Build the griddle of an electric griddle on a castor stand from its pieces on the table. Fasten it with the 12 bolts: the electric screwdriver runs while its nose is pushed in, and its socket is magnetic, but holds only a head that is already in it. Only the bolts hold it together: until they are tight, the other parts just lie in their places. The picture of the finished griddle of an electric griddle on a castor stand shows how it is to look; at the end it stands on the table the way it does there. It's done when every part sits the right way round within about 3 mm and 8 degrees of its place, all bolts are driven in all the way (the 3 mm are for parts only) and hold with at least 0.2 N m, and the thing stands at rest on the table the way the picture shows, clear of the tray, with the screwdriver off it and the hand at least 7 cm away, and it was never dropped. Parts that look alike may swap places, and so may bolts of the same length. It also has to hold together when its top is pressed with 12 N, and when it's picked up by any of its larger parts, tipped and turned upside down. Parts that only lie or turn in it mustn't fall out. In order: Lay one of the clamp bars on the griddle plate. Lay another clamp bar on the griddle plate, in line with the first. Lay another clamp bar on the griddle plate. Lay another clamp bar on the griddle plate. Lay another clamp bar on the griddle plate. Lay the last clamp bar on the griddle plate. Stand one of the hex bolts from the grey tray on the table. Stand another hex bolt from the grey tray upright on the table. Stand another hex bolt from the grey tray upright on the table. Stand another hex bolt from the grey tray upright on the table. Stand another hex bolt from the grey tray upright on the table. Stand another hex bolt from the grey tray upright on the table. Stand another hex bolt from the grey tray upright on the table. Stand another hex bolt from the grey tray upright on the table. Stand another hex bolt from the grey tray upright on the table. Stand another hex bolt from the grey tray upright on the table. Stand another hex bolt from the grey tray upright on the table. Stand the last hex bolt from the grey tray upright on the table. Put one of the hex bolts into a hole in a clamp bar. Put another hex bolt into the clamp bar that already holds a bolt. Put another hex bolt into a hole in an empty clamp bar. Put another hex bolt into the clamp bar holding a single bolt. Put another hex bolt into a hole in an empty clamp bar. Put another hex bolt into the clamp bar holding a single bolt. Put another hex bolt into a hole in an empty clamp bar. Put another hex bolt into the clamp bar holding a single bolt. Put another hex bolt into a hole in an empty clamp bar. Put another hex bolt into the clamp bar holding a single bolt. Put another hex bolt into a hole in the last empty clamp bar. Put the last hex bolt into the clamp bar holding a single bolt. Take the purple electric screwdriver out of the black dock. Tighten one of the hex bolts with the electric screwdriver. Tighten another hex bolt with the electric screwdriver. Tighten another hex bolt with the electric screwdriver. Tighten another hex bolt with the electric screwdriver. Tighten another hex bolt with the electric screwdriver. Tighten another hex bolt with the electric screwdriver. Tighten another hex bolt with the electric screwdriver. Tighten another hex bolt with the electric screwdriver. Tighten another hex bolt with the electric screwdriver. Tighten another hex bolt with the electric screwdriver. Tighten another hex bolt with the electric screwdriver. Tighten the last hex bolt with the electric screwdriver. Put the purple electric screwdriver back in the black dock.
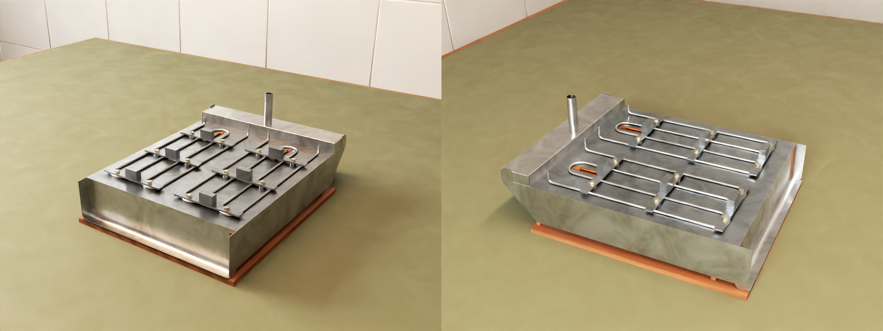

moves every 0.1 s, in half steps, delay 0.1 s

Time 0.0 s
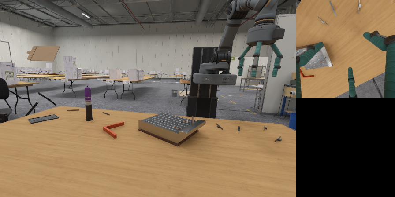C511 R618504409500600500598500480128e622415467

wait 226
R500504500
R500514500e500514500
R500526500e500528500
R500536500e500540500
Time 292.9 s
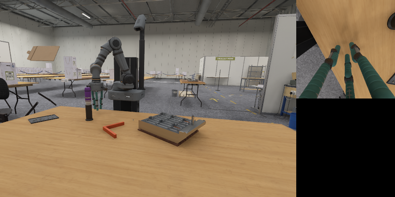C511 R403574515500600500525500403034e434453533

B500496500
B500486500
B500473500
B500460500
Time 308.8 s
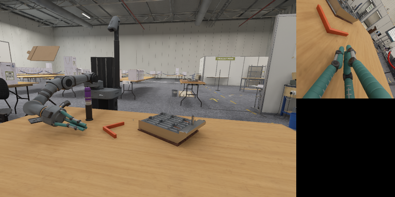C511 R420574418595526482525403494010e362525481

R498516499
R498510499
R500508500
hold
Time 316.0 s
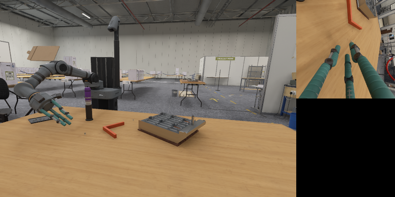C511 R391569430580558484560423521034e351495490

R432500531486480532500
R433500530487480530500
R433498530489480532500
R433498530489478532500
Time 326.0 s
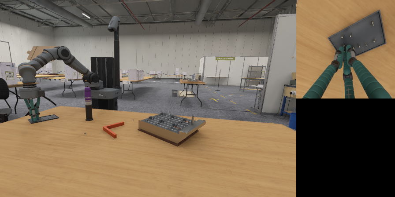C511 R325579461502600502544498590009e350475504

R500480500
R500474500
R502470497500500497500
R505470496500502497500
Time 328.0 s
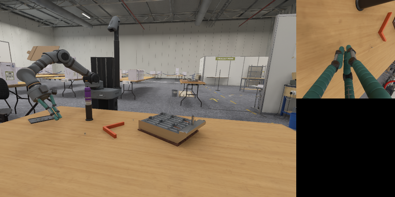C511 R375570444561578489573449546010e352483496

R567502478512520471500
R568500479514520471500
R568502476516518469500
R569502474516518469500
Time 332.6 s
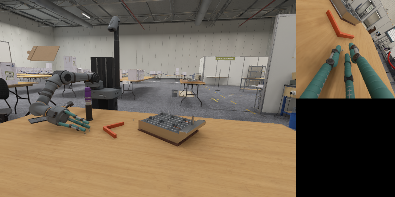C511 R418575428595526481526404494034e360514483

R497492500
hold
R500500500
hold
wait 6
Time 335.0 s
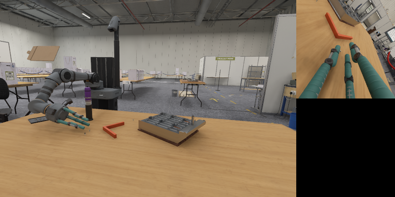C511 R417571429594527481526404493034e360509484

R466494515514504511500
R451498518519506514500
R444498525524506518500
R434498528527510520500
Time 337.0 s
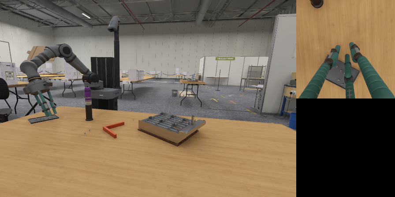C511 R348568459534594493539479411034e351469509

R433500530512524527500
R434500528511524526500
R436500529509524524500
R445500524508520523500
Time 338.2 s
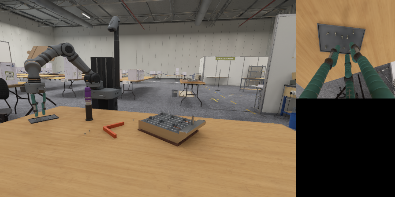C511 R324573470500600500512500401034e353469511

hold
R500500500
hold
hold
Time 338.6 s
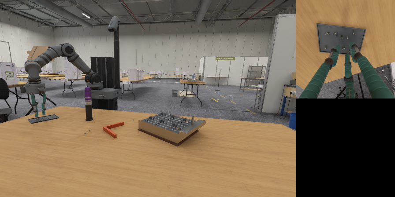C511 R324574470500600500512500401034e354469511

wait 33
R500500500500500500480
hold
hold
hold
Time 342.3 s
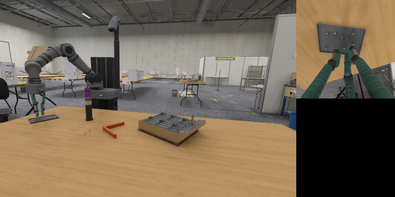C511 R324574470500600500512500401013e354469511

hold
hold
R500502500
R500506500496498499500
R500510500492498501500
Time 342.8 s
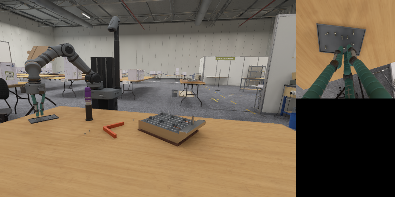C511 R324574470500600499513499401014e354469511

R500512500492498501500
R502512501492496501500
R500514500
R500512500
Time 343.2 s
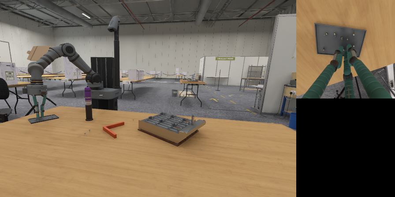C511 R324577470500600493515493401014e354469513

R500510500
R502506501
hold
hold
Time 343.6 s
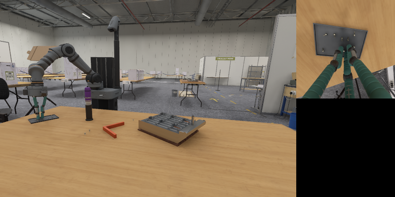C511 R325579470500600493515493401014e354469513

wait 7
R498500499500500500495
hold
R500502500
hold
hold
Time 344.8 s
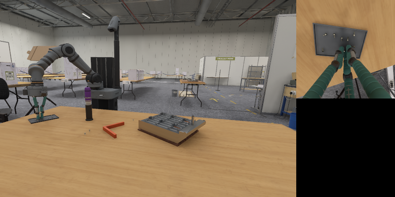C511 R324579470499600493515493401009e354469513

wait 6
R500500500
R500494500
R500486500
R500476500
R500470500
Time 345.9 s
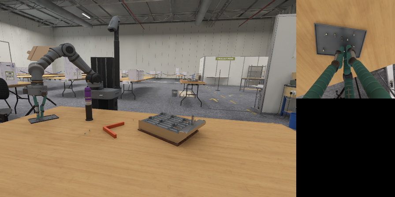C511 R325576470500600493515493401009e354468514

R504468498500498497500
R514472495499496494500
R526484492499490492500
R540494487498486486500
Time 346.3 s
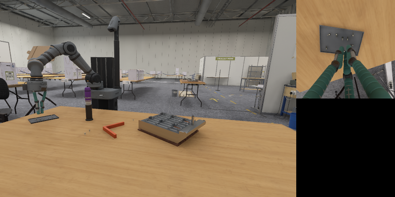C511 R327570469503600492519492402009e355465515

R554500481494480481500
R564502478492476477500
R571502478492474474500
R574500475489474474500
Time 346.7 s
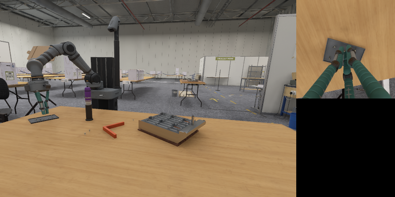C511 R339570466518598490531485406009e355466514

R575500474488474473500
R575502476486474475500
R575502476485474474500
R577502478485474474500
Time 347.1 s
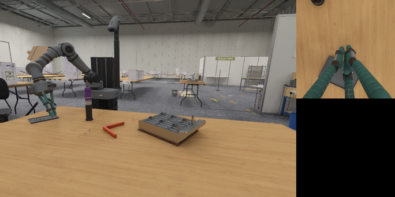C511 R358570459541590487546467418009e353469510

R575502474482476474500
R575502474481478476500
R575500474479478474500
R575500474479478474500
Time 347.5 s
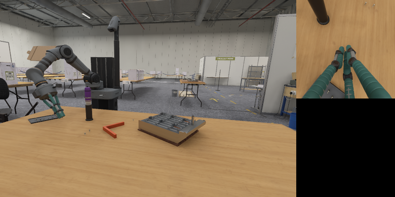C511 R374570454560579484552447433009e353474504

R574502475478480476500
R575502476476480475500
R575502476475480476500
R576502475475482476500
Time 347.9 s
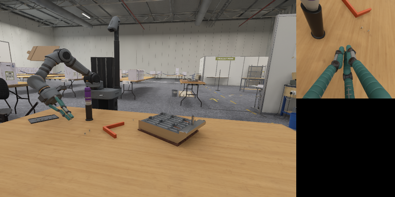C511 R390571448575564483550428452009e354481498

R578502476475484476500
R577502478474486475500
R577502478474486475500
R575502476472488477500
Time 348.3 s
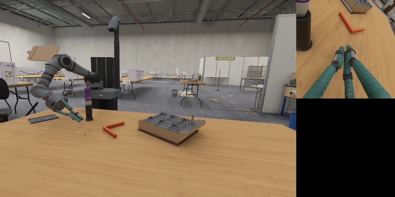C511 R408571443587545482540412473009e357492491

R571504478474490478500
R563504480477492480500
R548504483481494486500
R533506490487498490500
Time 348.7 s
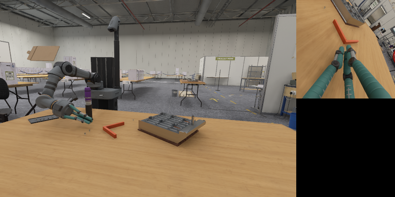C511 R421572438594530482528404492009e362503486

R518514496494500495500
R507522498497500498500
R501524498
R500518497
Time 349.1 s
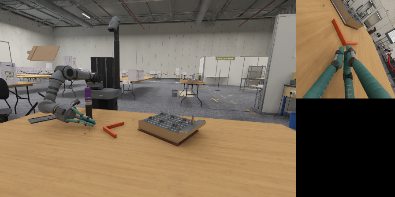C511 R424576437595526482526403495009e363508484

R500512500
R500508500
hold
hold
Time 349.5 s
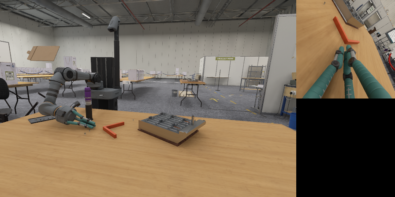C511 R424578437595526481526404495009e363510484

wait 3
R499502502
hold
R500502500
R500502500
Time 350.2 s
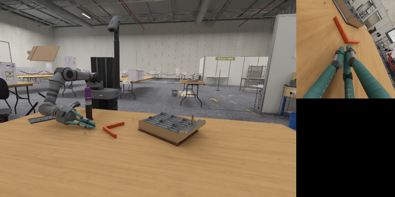C511 R424578438595526481526404495009e363510484

R500504500
hold
R500500500
hold
hold
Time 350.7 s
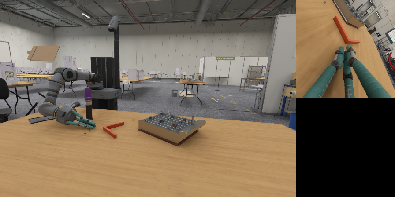C511 R424578438595526481526404495009e363510484

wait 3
R501500498500500500504
hold
R500500500
R497498500
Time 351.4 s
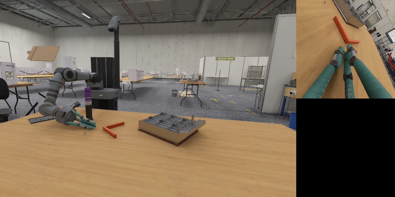C511 R424578437595526481526404495014e363510484

R492498501
R489496502
R485492504500500500520
R485484504
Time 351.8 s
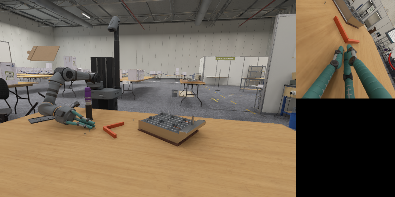C511 R422578438595526481526404495013e362510484

R488480503
R492484501
R494490501
R497494500
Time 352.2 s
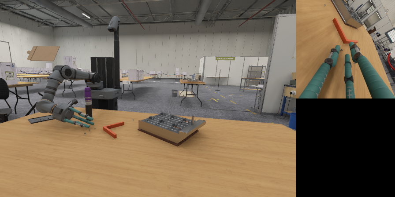C511 R419574438595527481526404495034e360506485

hold
hold
hold
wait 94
R500500500502500501500
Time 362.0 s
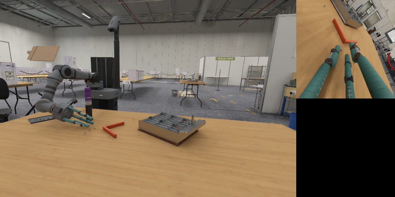C511 R419573438595526481526404495033e360506485

R500500500502500504500
R503498500506502509500
R506500499511502516500
R508500499513502522500
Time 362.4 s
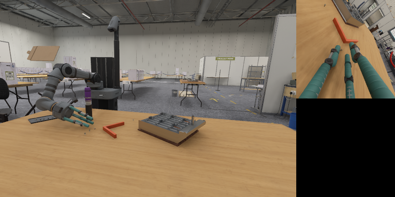C511 R420573438592534482532406490034e362502486

R507500498517504528500
R508498496517506530500
R510498497518508533500
R510498497519508534500
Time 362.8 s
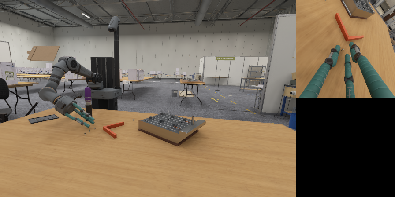C511 R422573438582555484551417477033e371490490

R510498497518508533500
R508498496516510535500
R510498497516510535500
R510498497515510534500
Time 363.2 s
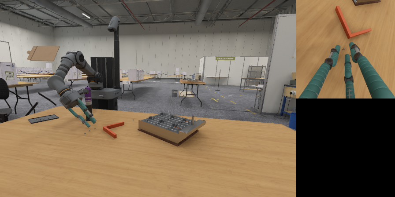C511 R424573437564576488568437463034e381482493

R510500497515512534500
R509500494515514534500
R511500496514514535500
R510500497512512534500
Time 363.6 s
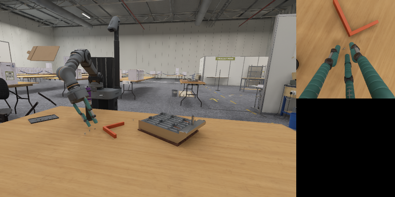C511 R426572436541591492577461450033e392480495

R511500498512514534500
R510502497509514534500
R511502496509514534500
R508502499507514530500
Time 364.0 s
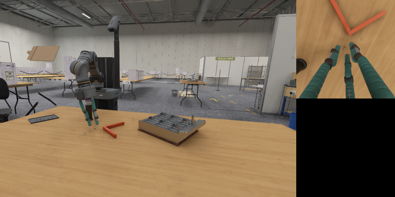C511 R428572435516599497579485440033e404485494

R507502498505510526500
R506504499504506518500
R503508500503504512500
R500508500
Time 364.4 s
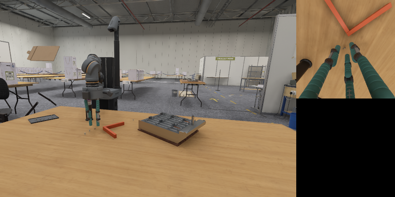C511 R429573435501600500576499435033e410493491

R500508500
R500504500500502500500
R500502500
hold
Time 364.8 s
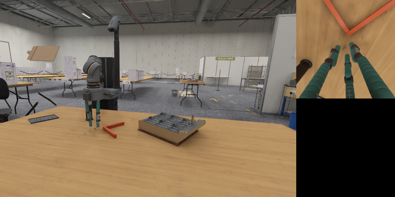C511 R429574435500600500576500435033e411494491

hold
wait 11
R500500500500500500480
hold
hold
